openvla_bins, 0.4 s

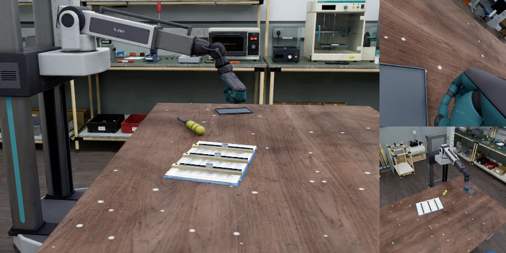R 179 -88 1726, -18 93 31, 86 31 -42, 0, tips 18 42 103, 20 53 102, 7 33 72, -8 29 65, -17 31 58. Base. Camera 1165, 0 -97 -26

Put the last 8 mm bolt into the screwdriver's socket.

105 132 114 137 104 126 0 128 128 128 128 128 128 128 128 128 128 128 128 128 128 128 128 128 128
